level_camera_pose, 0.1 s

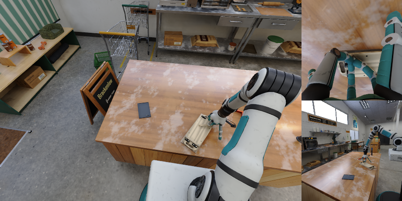R 455 873 471, -4 100 6, -99 -5 15, 0, tips 0 -5 132, 109 -36 133, 5 7 133, -5 5 132, -110 -36 132. Base. Camera 900, 0 78 62, 100 0 0
R614718368496600506401495515000t500500500i500500500m500500500r500500500l500500500 B500500500

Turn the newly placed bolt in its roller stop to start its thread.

Rm499499499r502499499
